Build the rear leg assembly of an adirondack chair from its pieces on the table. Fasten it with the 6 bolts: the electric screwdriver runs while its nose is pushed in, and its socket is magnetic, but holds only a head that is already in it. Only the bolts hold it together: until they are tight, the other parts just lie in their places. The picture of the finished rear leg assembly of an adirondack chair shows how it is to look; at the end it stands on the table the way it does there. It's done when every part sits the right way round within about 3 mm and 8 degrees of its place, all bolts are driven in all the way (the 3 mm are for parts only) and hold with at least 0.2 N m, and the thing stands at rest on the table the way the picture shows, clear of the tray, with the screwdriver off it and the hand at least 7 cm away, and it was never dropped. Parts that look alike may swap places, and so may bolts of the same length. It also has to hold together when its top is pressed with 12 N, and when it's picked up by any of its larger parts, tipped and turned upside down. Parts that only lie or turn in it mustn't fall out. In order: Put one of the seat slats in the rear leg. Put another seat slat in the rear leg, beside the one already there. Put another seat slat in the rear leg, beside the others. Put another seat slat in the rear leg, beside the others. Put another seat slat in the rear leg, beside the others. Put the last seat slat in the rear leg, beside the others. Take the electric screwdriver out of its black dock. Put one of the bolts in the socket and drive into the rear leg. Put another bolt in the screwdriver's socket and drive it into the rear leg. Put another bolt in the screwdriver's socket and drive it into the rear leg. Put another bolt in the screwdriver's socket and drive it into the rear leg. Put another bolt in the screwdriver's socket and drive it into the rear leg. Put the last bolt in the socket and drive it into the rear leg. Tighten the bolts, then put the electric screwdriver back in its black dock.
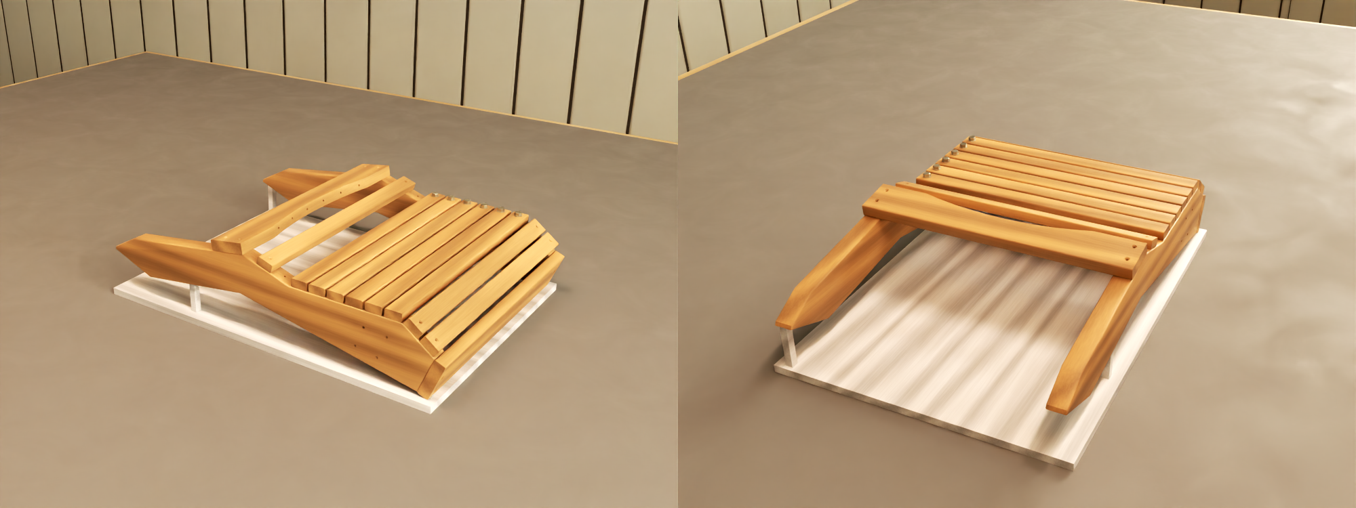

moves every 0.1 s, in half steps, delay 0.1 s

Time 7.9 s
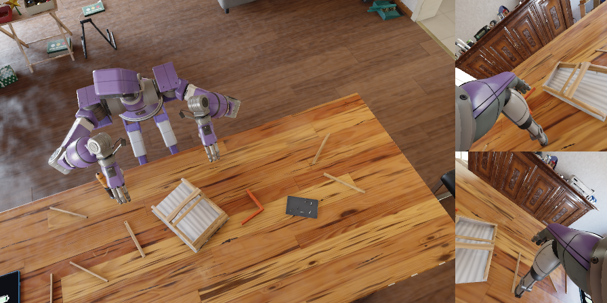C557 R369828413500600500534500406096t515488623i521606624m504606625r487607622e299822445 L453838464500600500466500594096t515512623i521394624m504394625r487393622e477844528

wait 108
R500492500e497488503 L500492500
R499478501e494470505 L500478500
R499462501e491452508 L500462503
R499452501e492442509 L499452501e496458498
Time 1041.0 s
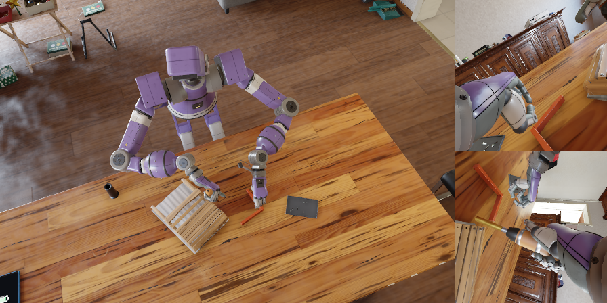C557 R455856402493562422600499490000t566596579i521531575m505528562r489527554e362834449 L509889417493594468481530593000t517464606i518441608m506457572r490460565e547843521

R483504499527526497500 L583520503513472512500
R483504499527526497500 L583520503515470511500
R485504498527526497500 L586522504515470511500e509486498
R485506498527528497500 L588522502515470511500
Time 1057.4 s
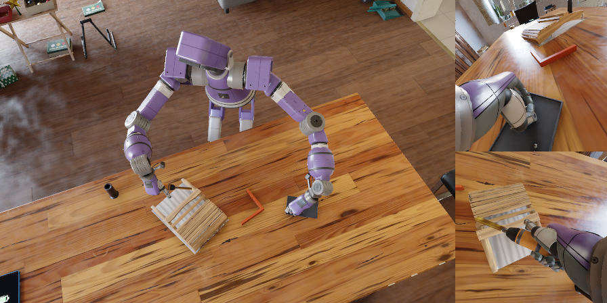C557 R398868436516583553494555417000t566596579i521531575m505528562r489527554e370833500 L548908420488598517582500557000t518460606i519448608m507455563r490457556e571836490

hold
hold
hold
hold
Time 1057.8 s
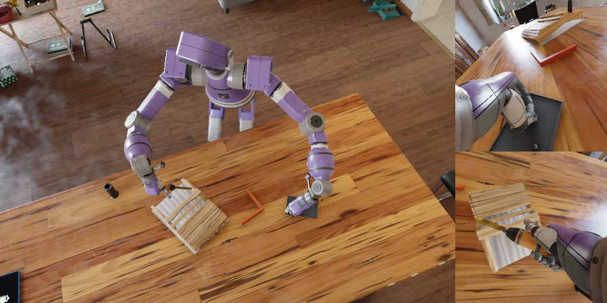C557 R398868436516583553494555417000t566596579i521531575m505528562r489527554e370833500 L548908420488598517582500557000t518461606i519448608m507455563r490457556e571836490

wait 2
Lt500497499i500502499
Lt500499500i500501500
Lt500501500i500499500
Lt500502500i500498500
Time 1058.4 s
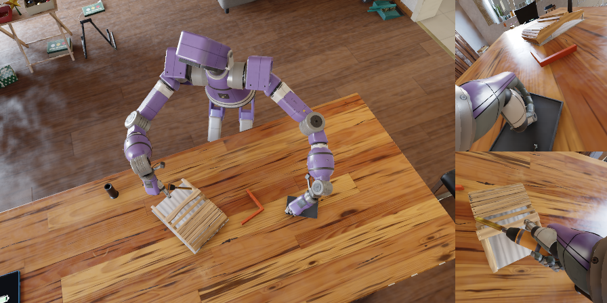C557 R398868436516583553494555417000t566596579i521531575m505528562r489527554e370833500 L548908420488598517582500557000t518461606i519448608m507455563r490457556e571836490

Lt500503500i500497500
Lt500504500i499495500m500500501r500500501
Li499495500
Li499496500
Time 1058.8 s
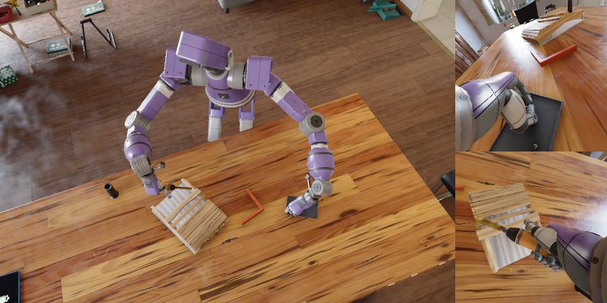C557 R398868436516583553494555417000t566596579i521531575m505528562r489527554e370833500 L548908420488598517582500557000t518464606i519444608m507455563r490457556e571836490

Li499497500
Li500498500
hold
Li500501500
Li500501500m500501506r500502505
Lt500498500m500501510r500502509
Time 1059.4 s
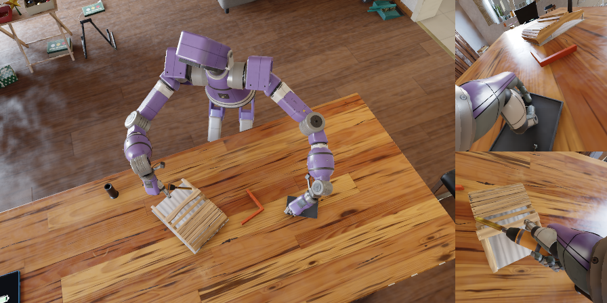C557 R398868436516583553494555417000t566596579i521531575m505528562r489527554e370833500 L548908420488598517582500557002t518465606i518441608m507455564r490457557e571836490

Lt500496499i500503499m500501507r500502506
Lt501495498i501504498m500500499r500500499
Lt500501501i500500501m500500502r500500502
Li500498501
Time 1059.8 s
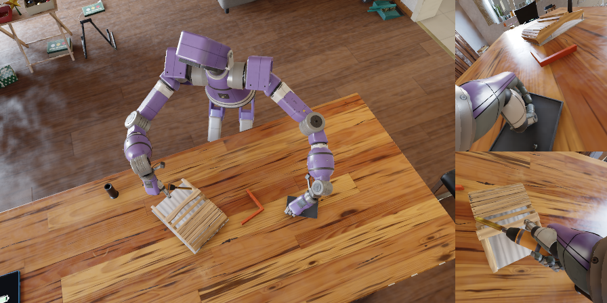C557 R398868436516583553494555417000t566596579i521531575m505528562r489527554e370833500 L548908420488598517582500557000t518461605i519444606m507456570r490459562e571836490

Lm500500502
Lm500500502
L501500501
Lt500502500
hold
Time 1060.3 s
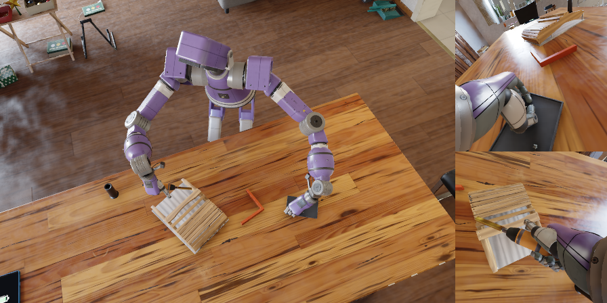C557 R398868436516583553494555417000t566596579i521531575m505528562r489527554e370833500 L548908420488598517582500557000t518464606i519441608m507457574r490460566e571836490

hold
hold
R507500499 L500496500t500500501
R526504496 L500488500t500499500
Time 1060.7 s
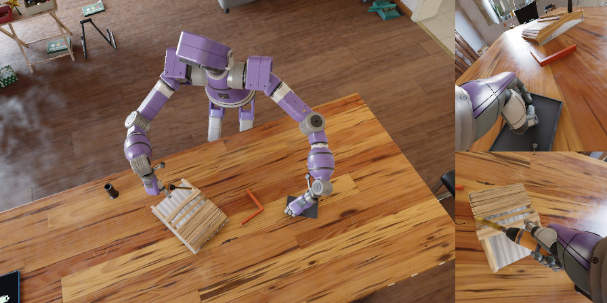C557 R398868436516583553494555417000t566596579i521531575m505528562r489527554e370833500 L548908420488598517582500557001t518465606i519441608m507457574r490460566e571836490

R550508490 L500480500
R573514486 L500478503504496499500
R589516482 L500480506510490496500
R596518484 L502480511517482495500
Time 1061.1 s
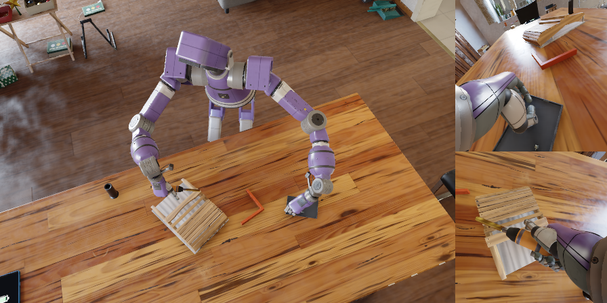C557 R409870434516583554494555417000t566596579i521531575m505528562r489527554e374835497 L548905420489598519581498559001t518465606i519441608m507457574r490460566e573834491

R597518483 L502480514523478493500
R597520483 L503480516526476490500
R597518483 L502482517527474492500
R594518483 L503480519527474492500
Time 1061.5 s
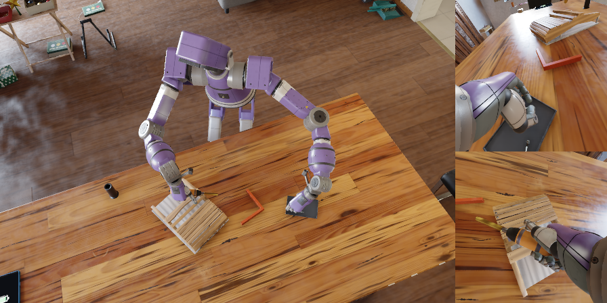C557 R431875430516583554494555417000t566596579i521531575m505528562r489527554e389838489 L548900424490593535568481571001t518465606i519441608m507457574r490460566e576829492

R594518483e561498472 L503480519527474492500
R596520484e557486471 L502482517526474490500
R587518484 L503486516525474489500
R572514487 L505492512521472487500
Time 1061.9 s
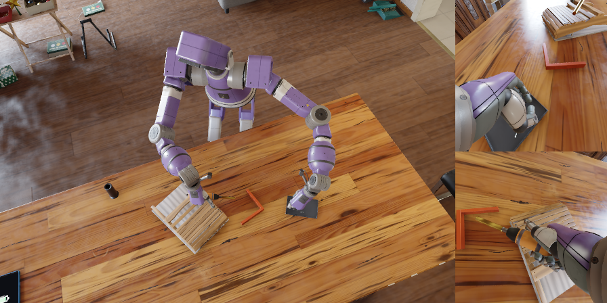C557 R450879427516583554494555417000t566596579i521531575m505528562r489527554e402836483 L549896428488586549552463577001t518465606i519441608m507457574r490460566e577826492

R549510491 L507496507518470487500
L509500508516468485500
R504500499 L508500506516470485500
R500498500 L508500506516470485500
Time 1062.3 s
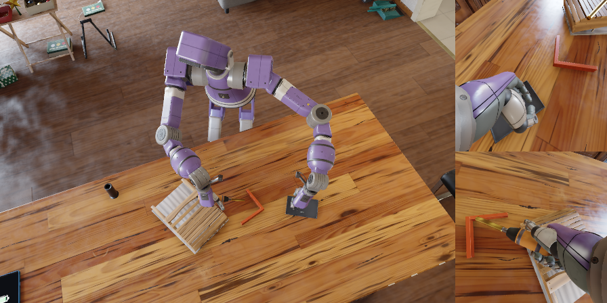C557 R457880426516583554494555417000t566596579i521531575m505528562r489527554e407836482 L550896430485582556534451581001t518465606i519441608m507457574r490460566e577825492

L508500506516468485500
L509500508517468483500
L510500505515470484500
L511500503512470484500
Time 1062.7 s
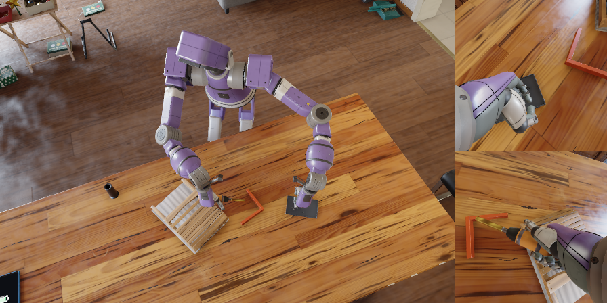C557 R457880426516583553494555417000t566596579i521531575m505528562r489527554e407836482 L552896431480577561509439579001t518465606i519441608m507457574r490460566e577824492

L514502501508468482500
L514502498505466482500
L514504498504466483500e503490497
L514504498504468483500
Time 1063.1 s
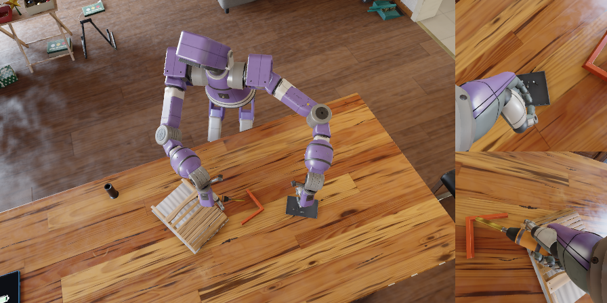C557 R457881426516583554494555417000t566596579i521531575m505528562r489527554e407836482 L555896431474576560481435574001t518465606i519441608m507457574r490460566e577823491

L516502497504468480500
L513502497504466480500
L513504497502466482500
L514504495502466482500
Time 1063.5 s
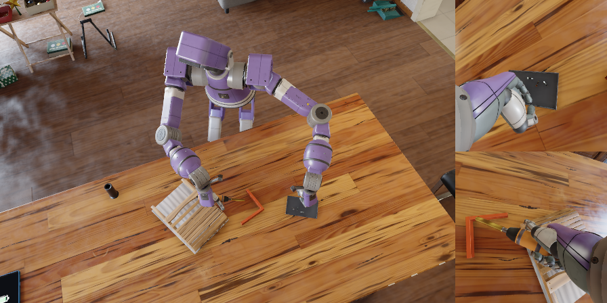C557 R457880426516583553494555417000t566596579i521531575m505528562r489527554e407836482 L558897430471578555456438564001t518465606i519441608m507457574r490460566e577822490

L517502495502468482500
L517502495498468483500
L519502494494468481500
L520502493491468481500
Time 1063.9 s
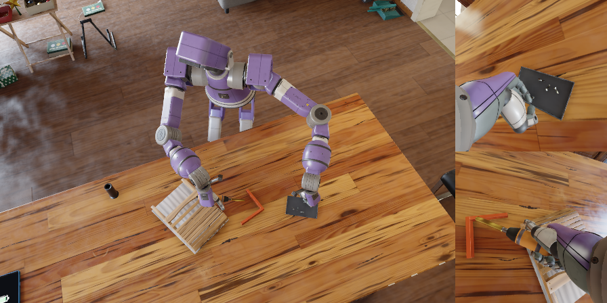C557 R457880426516583553494555417000t566596579i521531575m505528562r489527554e407836482 L561898429468582547434445552001t518465606i519441608m507457574r490460566e577823490

L520502490491468481500
L519502491493468483500
L519502491493468483500
L520502493491468481500
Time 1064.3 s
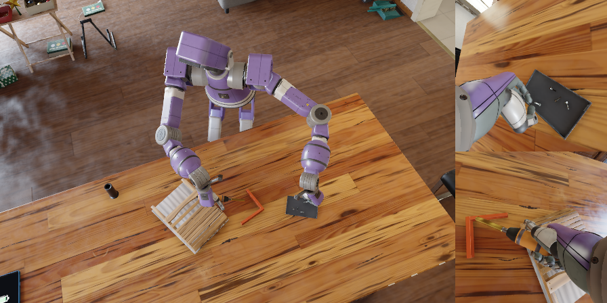C557 R457880426516583554494555417000t566596579i521531575m505528562r489527554e407836482 L565898427470588537419456539001t518465606i519441608m507457574r490460566e577823490

L519504491491468481500
L519504491491468481500
L519504491490468482500
L522504491487470482500e496498496
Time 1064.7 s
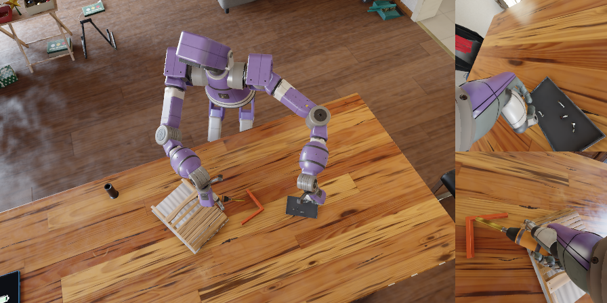C557 R457881426516583554494555417000t566596579i521531575m505528562r489527554e407836482 L570899424475594523406471519001t518465606i519441608m507457574r490460566e575824489

L522506491485470484500
L520506490483470483500
L520508493483470483500
L520506493480472483500
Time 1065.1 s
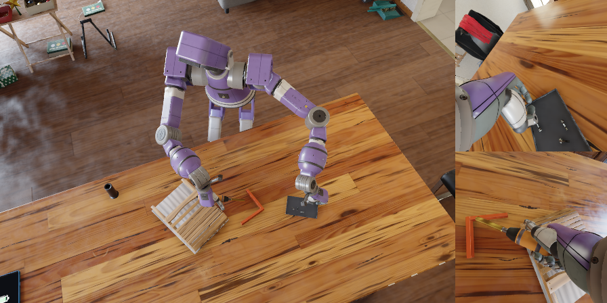C557 R457881426516583554494555417000t566596579i521531575m505528562r489527554e407836482 L574901422483598507401483501001t518465606i519441608m507457574r490460566e575824488

L522506491480472483500
L522506491481472482500
L520506490483470483500
L520508490483470483500
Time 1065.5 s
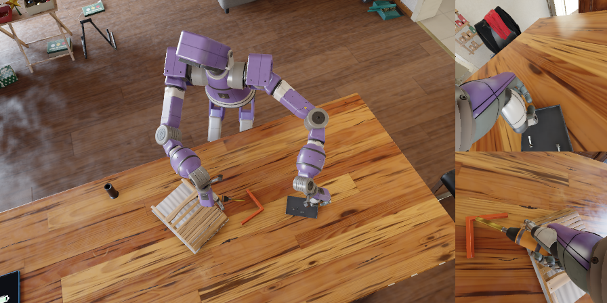C557 R457880426516583553494555417000t566596579i521531575m505528562r489527554e407836482 L579902420494600493401493485001t518465606i519441608m507457574r490460566e574826488

L519508491481472485500
L516506494485480486500
L512504495489486491500
L506502498496492496500
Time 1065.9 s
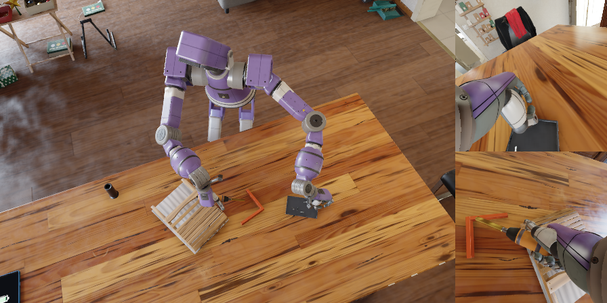C557 R457880426516583553494555417000t566596579i521531575m505528562r489527554e407836482 L583903417507598481406500467001t518465606i519441608m507457574r490460566e571829486

hold
hold
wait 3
B501497501
B503493504
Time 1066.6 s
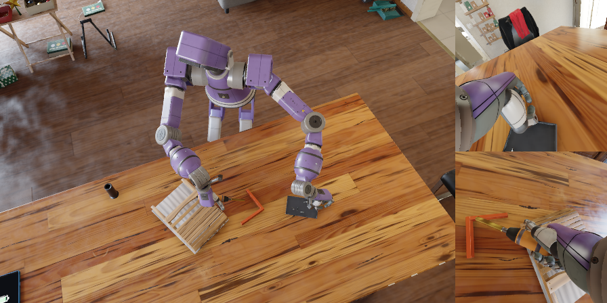C557 R457880426516583554494555417000t566596579i521531575m505528562r489527554e407836482 L583903417507598481406501466001t518465606i519441608m507457574r490460566e570829486

B505488507
B507483509
L497500500 B509479510
B511475513
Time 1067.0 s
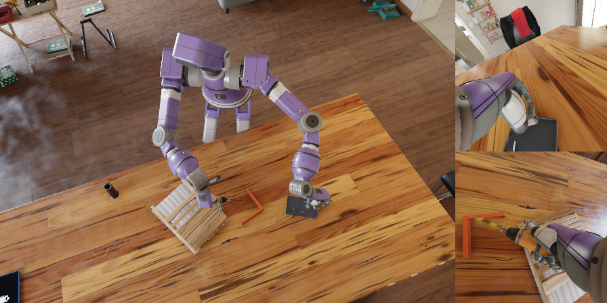C557 R453880424515583554496555417000t566596579i521531575m505528562r489527554e402836479 L580903419508598481407500463001t518465606i519441608m507457574r490460566e565829487

B512472515
B514469517
B515466518
B516464519
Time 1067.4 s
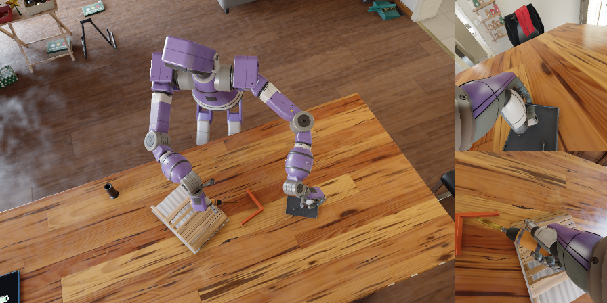C557 R447880421513583554499555416000t566596579i521531575m505528562r489527554e395836474 L574903420509598481408500460001t518465606i519441608m507457574r490460566e558829488

B516463519
B517461520
B517460521
B517460521
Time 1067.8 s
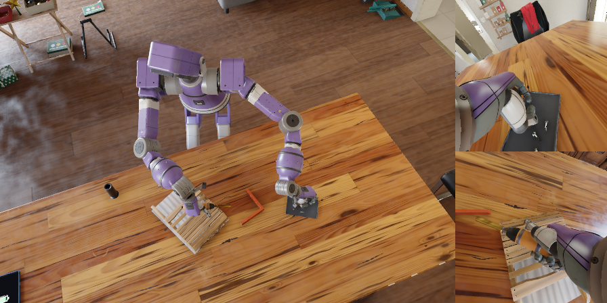C557 R439880415510583555504555417000t566596579i521531575m505528562r489527554e384836466 L565903422510598482411501455001t518465606i519441608m507457574r490460566e546829488

B517461521
B517462520
B517463519
B515465518
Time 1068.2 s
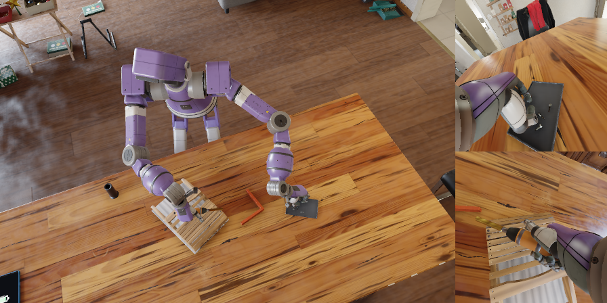C557 R430880409506583556509555417000t566596579i521531575m505528562r489527554e373836457 L556903424511598483414501449001t518465606i519441608m507457574r490460566e533829489

B514468517
B513471516
B511475514
B509478512
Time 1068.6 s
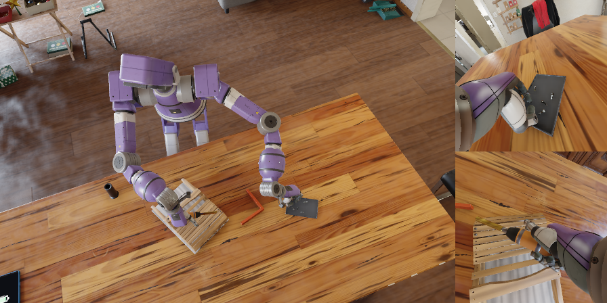C557 R424880404504583556513555417000t566596579i521531575m505528562r489527554e364836448 L549903424512598483416501445001t518465606i519441608m507457574r490460566e522829488

B508482509
B506487507
B504492504
B501496502
